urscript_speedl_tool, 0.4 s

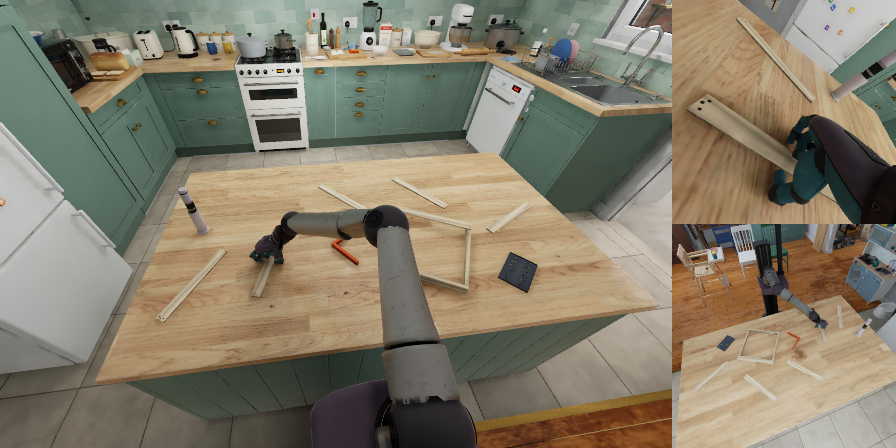R -248 791 581, 0 100 0, -99 0 12, 27, tips 16 18 106, 16 76 107, 6 43 74, -10 40 66, -21 39 60. Base. Camera 790, 0 71 70, 100 0 0

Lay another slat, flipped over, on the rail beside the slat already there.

speedl(in_tool([0.001, -0.001, 0.002, 0.00, 0.00, 0.00]), a=5)
rq_move(183)
set_thumb([0.000, 0.000, 0.000])
set_index([-0.001, 0.003, 0.001])
set_middle([0.000, 0.000, 0.000])
set_ring([0.000, 0.000, 0.000])
set_little([0.000, 0.000, 0.000])
set_base([0.000, 0.000, 0.000])
